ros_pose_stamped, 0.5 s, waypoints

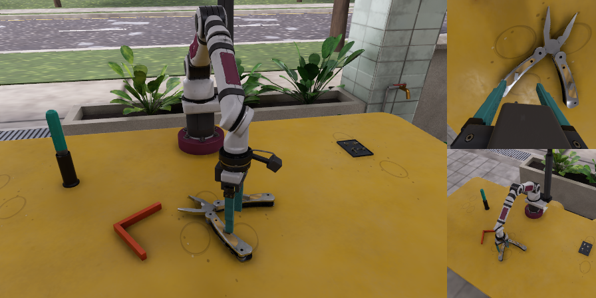R 493 22 66, 0 -1 -100, -89 45 -1, 64. Camera 1041 -95 548, -87 15 -48, 17 99 0
pose: {position: {x: 0.4933, y: 0.0224, z: 0.0662}, orientation: {x: 0.523, y: -0.852, z: 0.005, w: 0.002}}
gripper: {position: 0.0644}

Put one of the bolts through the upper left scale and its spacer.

pose: {position: {x: 0.4527, y: 0.1241, z: 0.0719}, orientation: {x: 0.741, y: -0.671, z: 0.003, w: 0.002}}
gripper: {position: 0.0758}
